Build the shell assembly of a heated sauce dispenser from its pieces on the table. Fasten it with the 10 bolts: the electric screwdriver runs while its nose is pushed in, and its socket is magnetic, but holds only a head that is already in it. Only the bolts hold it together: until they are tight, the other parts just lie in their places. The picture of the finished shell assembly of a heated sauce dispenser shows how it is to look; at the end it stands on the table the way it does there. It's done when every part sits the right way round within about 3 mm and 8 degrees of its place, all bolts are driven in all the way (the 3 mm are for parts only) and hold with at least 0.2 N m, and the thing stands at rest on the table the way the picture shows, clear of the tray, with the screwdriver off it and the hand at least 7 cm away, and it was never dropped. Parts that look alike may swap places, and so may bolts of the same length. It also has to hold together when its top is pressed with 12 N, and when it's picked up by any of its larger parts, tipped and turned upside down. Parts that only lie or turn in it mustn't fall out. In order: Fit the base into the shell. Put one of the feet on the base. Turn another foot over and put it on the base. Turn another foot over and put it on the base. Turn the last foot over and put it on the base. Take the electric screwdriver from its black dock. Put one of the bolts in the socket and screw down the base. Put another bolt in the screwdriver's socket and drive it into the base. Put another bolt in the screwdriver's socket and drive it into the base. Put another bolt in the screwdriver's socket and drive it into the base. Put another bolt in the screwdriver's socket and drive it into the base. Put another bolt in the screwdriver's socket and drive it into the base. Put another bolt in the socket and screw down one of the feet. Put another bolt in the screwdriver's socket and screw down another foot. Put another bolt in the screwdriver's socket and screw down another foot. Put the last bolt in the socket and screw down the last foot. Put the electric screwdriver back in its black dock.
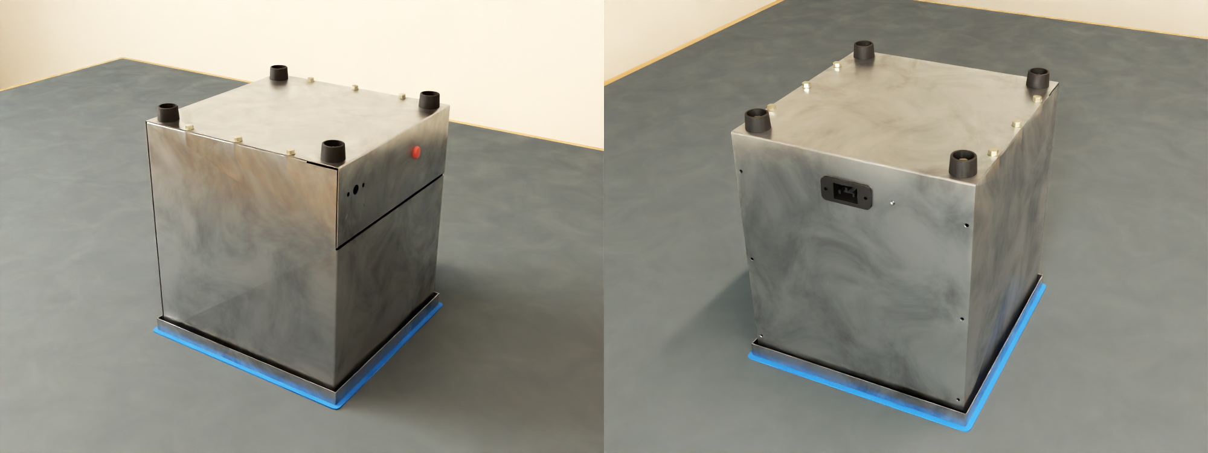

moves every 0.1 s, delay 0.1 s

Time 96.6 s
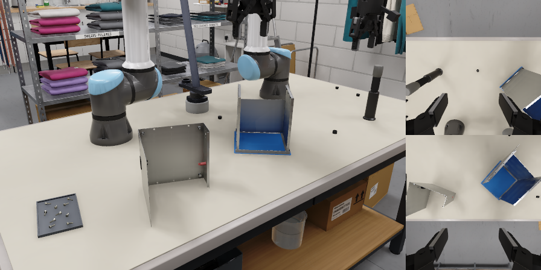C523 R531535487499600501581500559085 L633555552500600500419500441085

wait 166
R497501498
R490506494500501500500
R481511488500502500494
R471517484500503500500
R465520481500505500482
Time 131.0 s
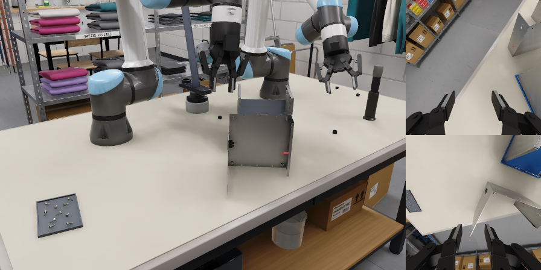C523 R512566481494596474595513527042 L606580518505581441410529532064

R491506508490486505500 L490510486491516495500
R493510506489486505505 L489512487491516495496
R495512505489486504500 L489511487490516495500
R496513504490486504504 L488511486490516494500
R497514503490486504500 L487511487491515494500
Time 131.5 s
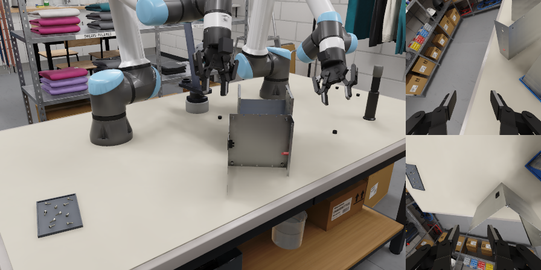C523 R508570484496589455584528547055 L600585510493570429426544551060

R498515502489486504504 L487511487492515495500
R498515502489486504500 L488511487491516495500
R498516502489486504500 L489512487491516495500
R498516501489486504500 L489511486491516495500
R499516500489486504503 L488510485491516495500
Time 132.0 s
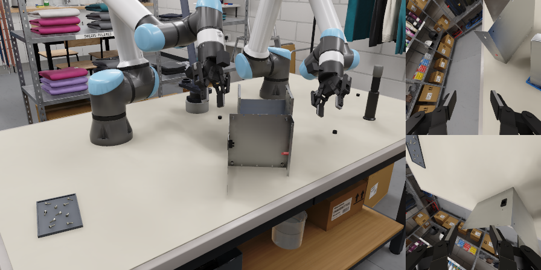C523 R507578485504579438566545560058 L593591503478559423448560561060

R499517500490486504500 L487511484491515494500
R499516500490486504500 L486512484491515494500
R499515500489487504500 L486512485491516495500
R500516501489487504500 L486513485491516495500
R500516501490487504500 L486513483491516495500
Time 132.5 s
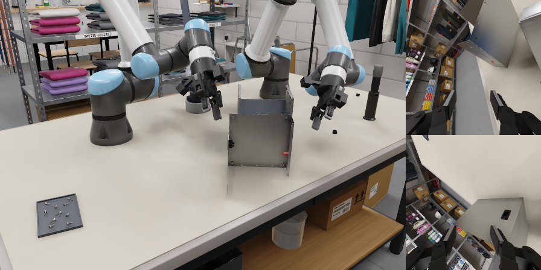C523 R506587486515567427545561565061 L586597495461550423474574562060

R500516500491488504500 L484515481491516495500
R501515499491489503500 L483517481492515495500
R501516500491489503500 L482518481492514495500
R501516500492489503500 L481518482493512496500
R502518500492489503500 L481519484495510497500
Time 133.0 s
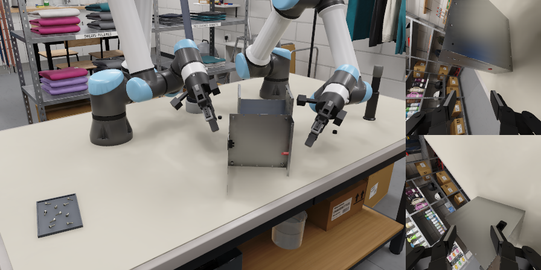C523 R506595486528556422526574562061 L577606485445544429499585553060

R501518500492489503500 L483514491497505498500
R501519500492489503500 L486510498
R503520500492489503500 L492506500
R505520500492490502500
R505520500493492501500
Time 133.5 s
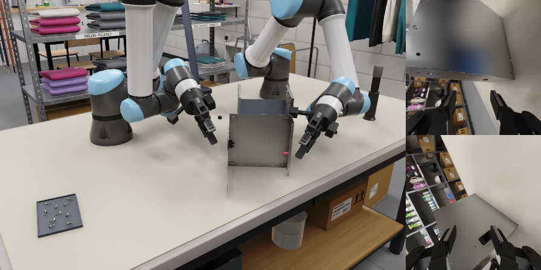C523 R507604487541548422508583555061 L570612482441543431504587550060

R507520500495494501500
R510517499
R511512498
R507506499
hold
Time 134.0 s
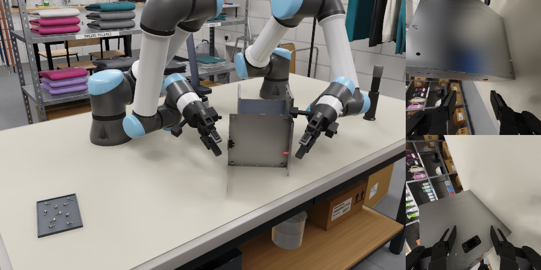C523 R511612487546544422504586551061 L570612482441543431504587550060

R500500500500499500500
R500500500
hold
hold
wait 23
R501500500 L498500501
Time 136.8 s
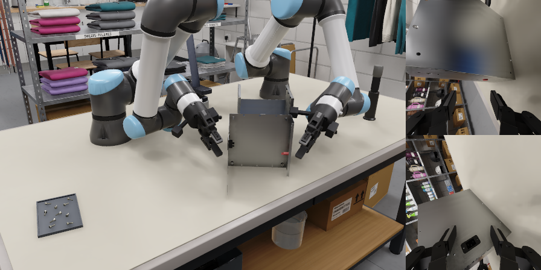C523 R511612487546544423503586551061 L570612482441543431504587550060

R502499501 L496500503
R503498501 L494500503
R505499501 L493500502
R506499500 L493500501
R505500500 L495501500
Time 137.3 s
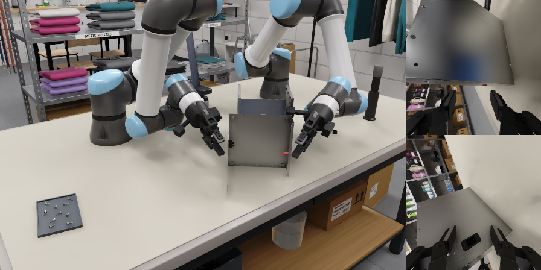C523 R513612487546544423503586551061 L567612483441543431504587550060

R504500499 L496501500
R503500499 L496501501
R503500499 L497500501
R503500500 L497500500
R503500500
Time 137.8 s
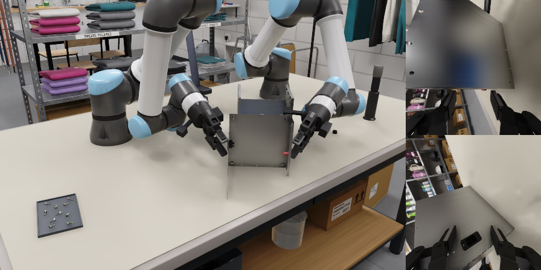C523 R515612487546544423503586551061 L565612483441543431504587550061

R504501500 L495500499
R505501500 L494500499
R506501500 L493500500
R507501500 L492500500
R508501500500498500497 L490500500
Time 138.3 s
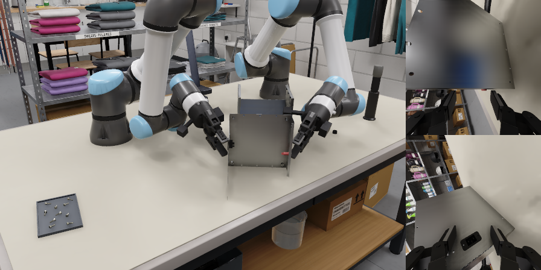C523 R515612487545544422504586550062 L565612483442543431504586550061

R509501500500498500508
L489501500
R509502500500498499490
R509501500500498499497
R509501499500498500506
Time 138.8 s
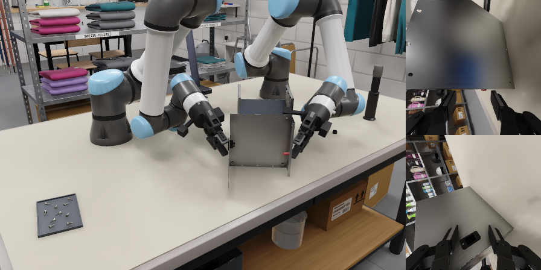C523 R515612487545544422504586550052 L566612483443543430504587550062

hold
hold
hold
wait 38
R508499499 L488499500
R509495500 L488495500
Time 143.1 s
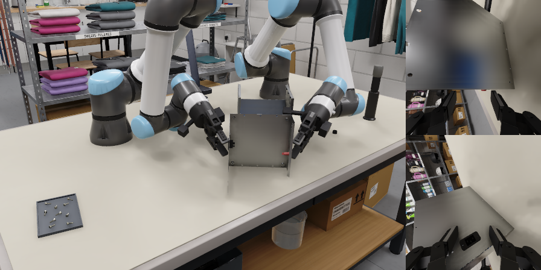C523 R516612487544544422503586550060 L565612483443543430504587550062

R510489500 L488489500
R511482499 L488482499
R511477498 L488476498
R513472497 L489471496
R515468497 L491467496
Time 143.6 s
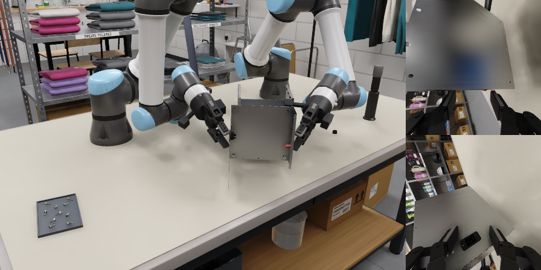C523 R516604486544544422503586550060 L566604482443544430505586550062

R517467497 L492466497
R517467497 L492467498
R517467497 L492467498499502502497
R516467497500497498500 L491467498500502502500
R516470496502495498500 L492469501502500502500
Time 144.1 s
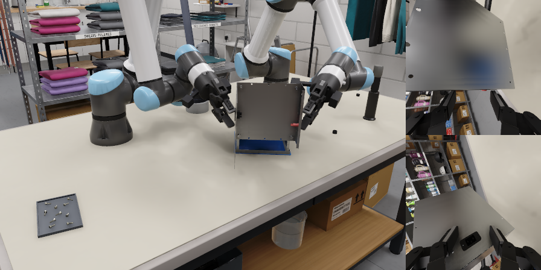C523 R520587485544544422503586550061 L570587480444543430505587550062

R516473496504494498500 L493472504503498502500
R516475496505492498500 L492474506504497502500
R516478497505491498500 L492477508505495502500
R516479498506490498500 L492478509506494502500
R516481499507490498500 L492480509506494502500
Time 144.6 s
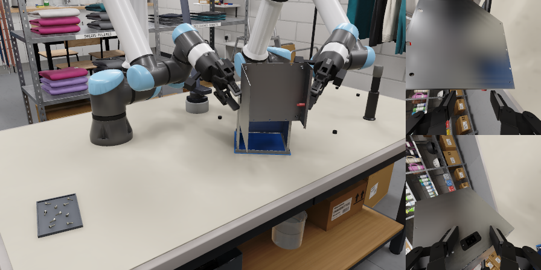C523 R523574482551550430498582557061 L573574484450549428500582557061

R516482500507490499500 L491482510506494503500
R516482501507489499500 L491483511506493503500
R515483503507489499500 L489484513506492503500
R514486505507489499500 L487486515506492503500
R514487506507489499500 L487487516506493504500
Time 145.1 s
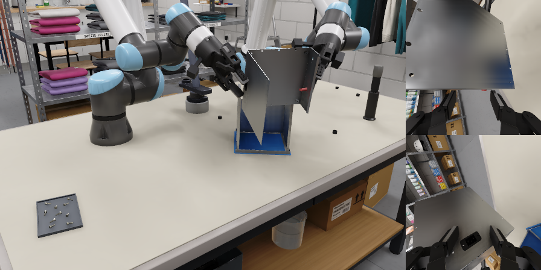C523 R526566482560559446487574566061 L575566491461557428489575566061

R514488507508489499500 L487489516506493504500
R513489509508489499500 L487490516506493504500
R513491510508490500500 L486491516506493505500
R513492510508490500500 L486493516506493505500
R512491511508490500500 L486493516506493505500
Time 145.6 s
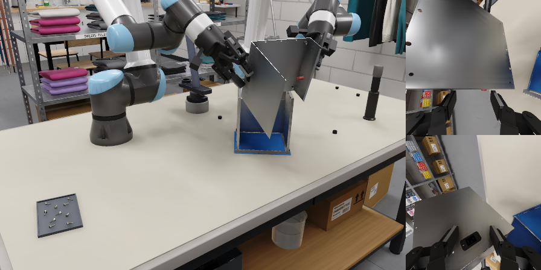C523 R528561484565567464473564572060 L575561501470565430475565571061

R512492512508490501500 L485494516506493506500
R512493513508490501500 L485495517506493506500
R512495514508490501500 L486495518505493506500
R512496514508491502500 L485496518505492506500
R512496515508491503500 L485497518505492506500
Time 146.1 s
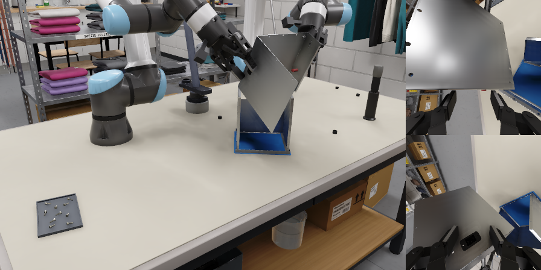C523 R530558488565574484458553573060 L574559512476571434458554573061

R512496516508490503500 L485497518505493507500
R512496517508490503500 L485498518505492508500
R512497517508490504500 L485498517505492508500
R512497518508490504500 L485498517504492508500
R512499518508490505500 L484498517504492508500
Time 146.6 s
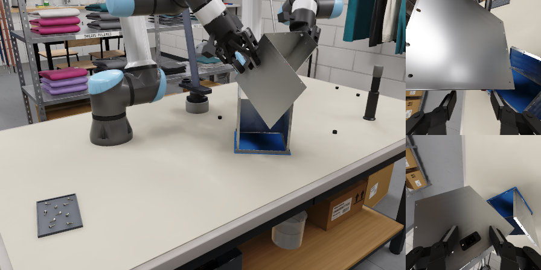C523 R532556493558582503440539570060 L571558524479576439441540570061

R512500519508489506500 L483499518504491509500
R512500519508489507500 L483500518504490510500
R513500521508489508500 L483501518503490511500
R514501521508489509500 L484500517503490511500
R514501521508489509500 L484500516503490511500
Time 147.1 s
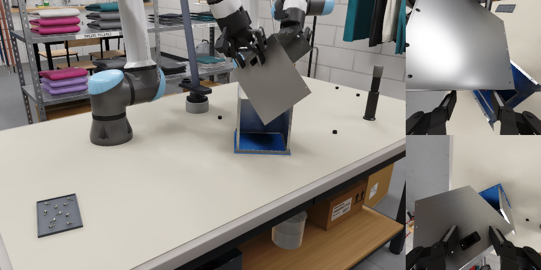C523 R534555499542588522423522560061 L566559538478579442423522560061

R514501521507489510500 L483500515502490512500
R513501521507489510500 L483502514501490512500
R513501520506489510500 L483502512500490512500
R514502519505490511500 L484502510499490513500
R514503519505490512500 L485502508499491513500
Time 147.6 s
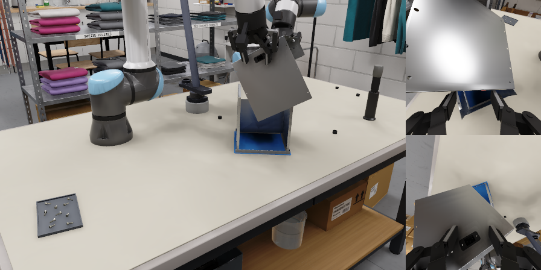C523 R539553504518592534410501543060 L560562549474578443409501542061

R513504518504490512500 L485502507499491513500
R512504518503491512500 L486501505498491513500
R512504518502491513500 L487502504497491513500
R511505518502492513500 L488503503496492513500
R509506518502495514500 L491504502496494513500
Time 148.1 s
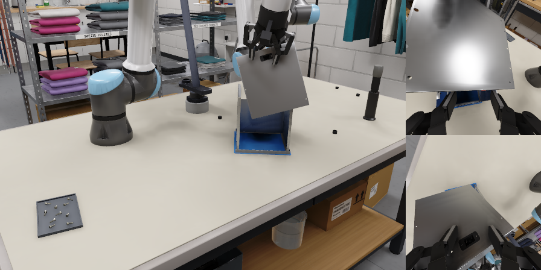C523 R544554508489593536405479525060 L553565556468572438405479524061

R507508518501497514500 L493505501496497513500
R505509517501499513500 L495506499496499513500
R504510517501501512500 L496506499496500512500
R504511516501501510500 L498506498496501509500
R504511516501501508500 L499505498496500507500
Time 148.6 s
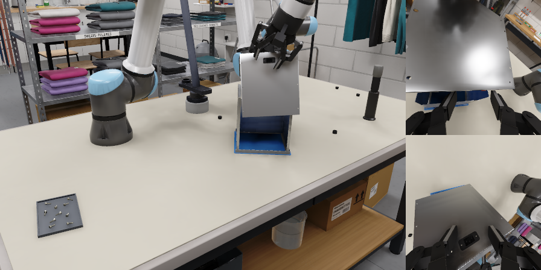C523 R546556512466588534412458521060 L551570560456562435411458520061

R503510515502501506500 L499504497497500506500
R502509514502501504500 L499502496498500504500
R501507512502501502500
L500496494
hold
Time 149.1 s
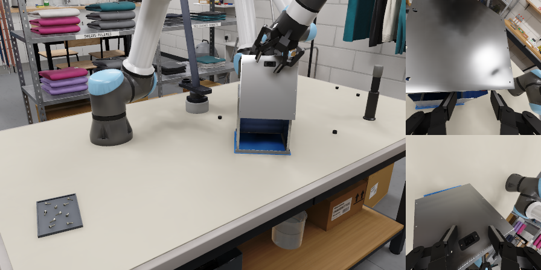C523 R547559514459585533415451521060 L550574562451558434415451520061

L500495493497500500500
hold
hold
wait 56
R500505511 L501495494498501499500
R498508514504502498500 L502497496499502498500
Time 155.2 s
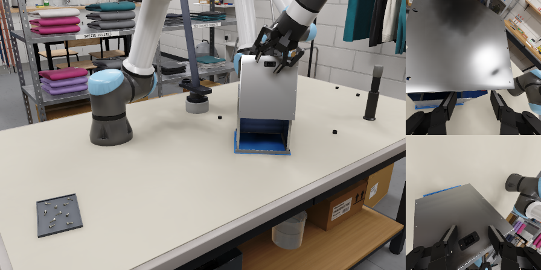C523 R547559514459585534415451521060 L550574562451558435415451520061

R497511515505503497500 L502499498500502497500
R497513514504503498500 L502502497
R498515512504502499500 L501504496499501498500
R499516510505501499500 L501504494501500499500
R499517507506501500500 L500502491502500499500
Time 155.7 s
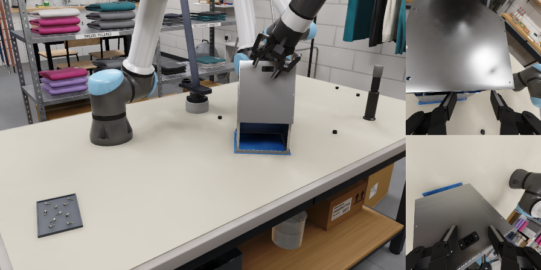C523 R546564516463585538415453522060 L551577564451561438414453521061

R499515506508501500500 L500500489503500499500
R499515505509501500500 L500498489504500499500
R500515505510500499500 L501496489505499498500
R500515505509500500500 L501497489505499498500
R501514506509501500500 L500497489504500498500
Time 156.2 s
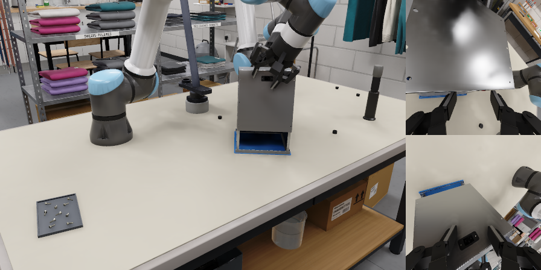C523 R545571514465581547414452517060 L551578563451569446414451515061

R500513507509501500500 L500498489504500499500
R500512507509501500500 L500498488504500499500
R500512507509501500500 L500499489504500498500
R500513508508500500500 L500502489503500498500
R500513509506500501500 L500506490501500499500
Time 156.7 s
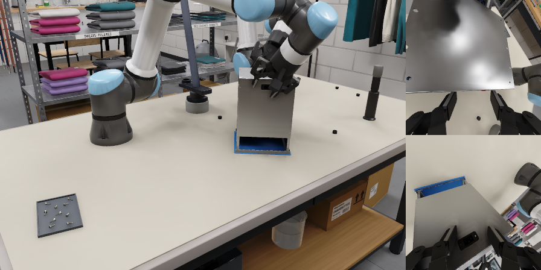C523 R545577512466574558413452511060 L551578562452576455413451509061

R500514511 L500509490
R499514511 L500511491
R499512512 L500510491
R499510512 L500508491
R499508512 L500505490
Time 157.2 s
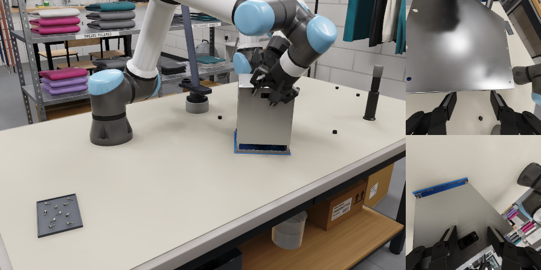C523 R545583512466573559413451510060 L551583561452576457414450508061

R499506512 L500503490
L500501490
hold
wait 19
R499501512 L500499491
R498503512 L499500492
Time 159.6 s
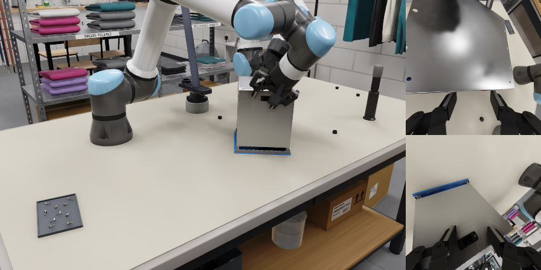C523 R545585512466573559413451510060 L551585561452577457414450508061

R498504512502500500500 L499501492
R499505511 L499503492497500499500
R500505510 L500503492
R501505510 L500504493
R501505510 L500504493
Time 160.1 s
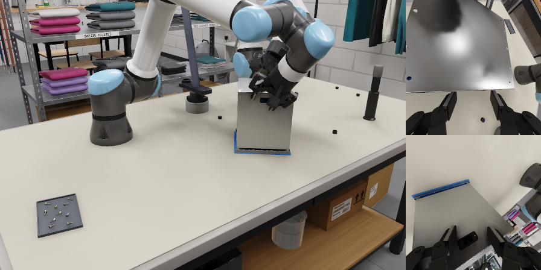C523 R545587512466573559413452511060 L551587562453577457413451508061

R500505510 L500504493
R500504510 L500502493
R501503510 L500501493
R501504510 L501501493
R500504511 L500501493
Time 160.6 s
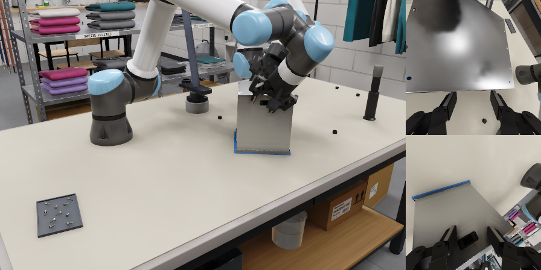C523 R545589512466573559413452511060 L551589562453576456413451509061

R500503511 L500500493
hold
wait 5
L500499492
R500502510 L499499492
R501502510 L499499491
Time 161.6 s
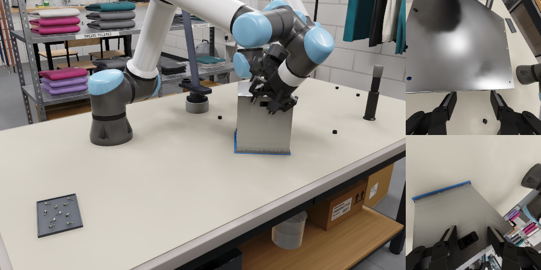C523 R545590512466574559413452511060 L551590562453576456413451509061

R501503510 L499500491
R501503510
R501503510 L499500491
L499500491
R501503510 L499501491
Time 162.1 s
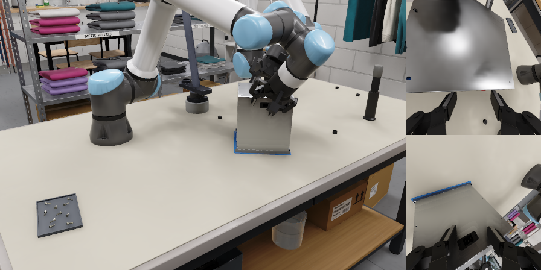C523 R545591512466573559413451510060 L551591562453577456413451508061

hold
hold
hold
hold
hold
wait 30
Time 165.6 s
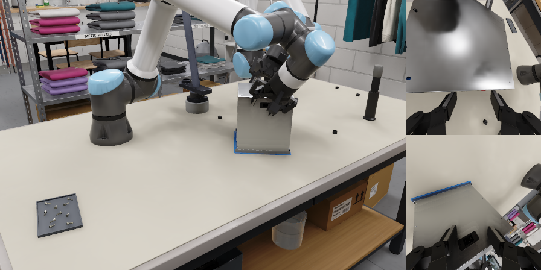C523 R545591512466573559413451510061 L551591562453577456413451508061

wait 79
L499500492
R500502508 L499500493
R500502506 L500499495
R500501503 L500499497
R500501501502500500505 L500500499498500499503
R499500498501500500503 L500499502
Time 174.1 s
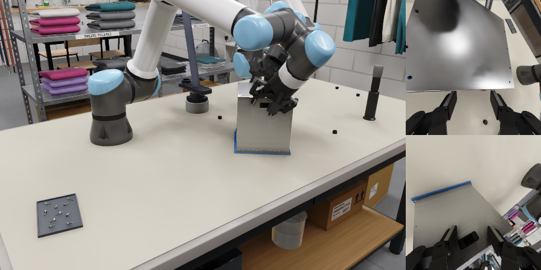C523 R545591512466572560413451510059 L551591562453576455413451509060

R499499495 L501498506
R499495490 L501496511
R499494488 L503493513
R499496492 L509488511501500500500
L517484507502499499500
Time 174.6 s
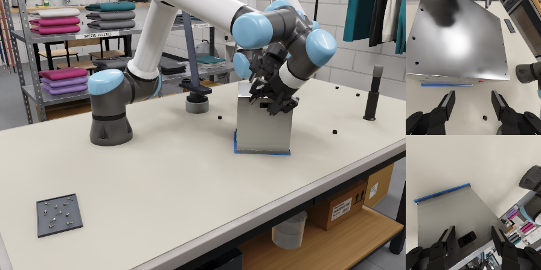C523 R545589508466572560413451510064 L552588566453576454413452509064

L528480499505496498503
L539478492508494496490
L546479489510492495500
L549484488511490494476
L551492488513489493500
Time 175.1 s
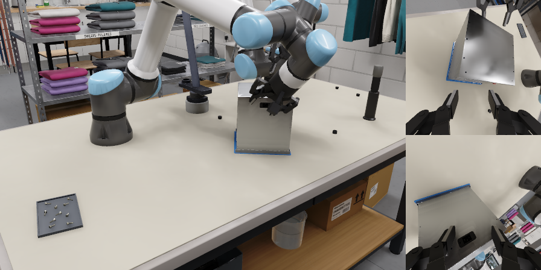C523 R545589508466572560413451509064 L571578564462583459410456495046

L551501489513489492491
L549513489513488492500
L545524490514488492500
L540533493514488492497
L536539496513488492500
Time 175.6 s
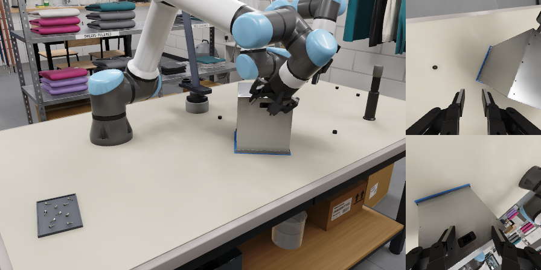C523 R545589508466572560413451509064 L596583558481595475410473467028

L535545498513488492500
L535546498512489492500
L534546498511489492500
L529541497509491493500
L524538498507494495500
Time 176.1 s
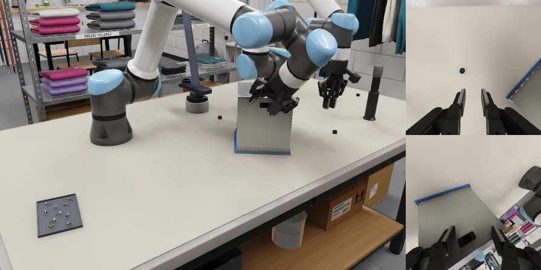C523 R545589508466572560413451509064 L614606557496600495417494445028

L518533499504496497500
L510526500
L503519500
L501510499
hold
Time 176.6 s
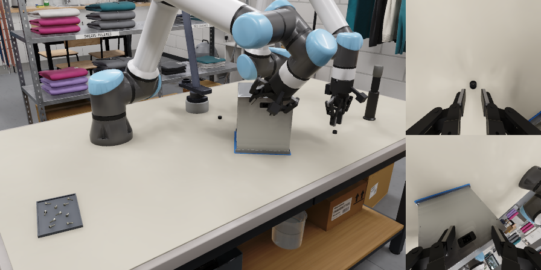C523 R545589508466572560413451509064 L621621556499600500419499441028

hold
hold
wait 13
L500503500
L500507500500500500503
L500509499500500500503
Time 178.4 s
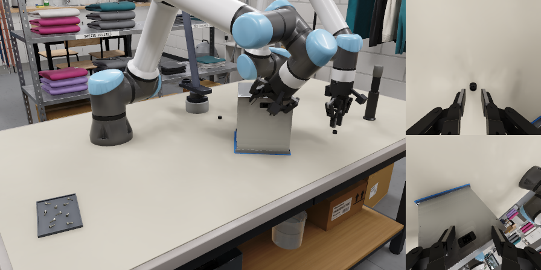C523 R545589508466572560413451509064 L621622556500600500419500441028

L501509499500500500494
L500508500
L500506500
L500505500
L500504501
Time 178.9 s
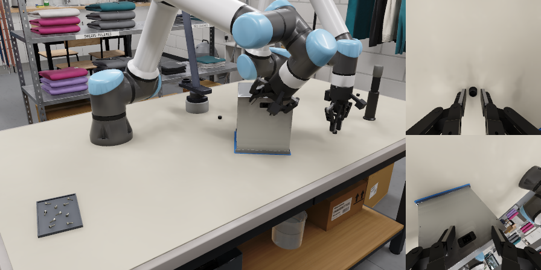C523 R545589508466572560413451509064 L621626556500600500419500441026

hold
L500501500
L500501500500500500485
L500501500
hold
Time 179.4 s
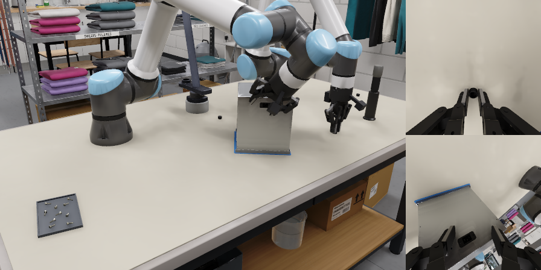C523 R545589508466572560413451509064 L621627556500600500419500441015

L500501500
hold
L500501500500500500496
hold
hold
L499501501
hold
hold
L500501500
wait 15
R501496498
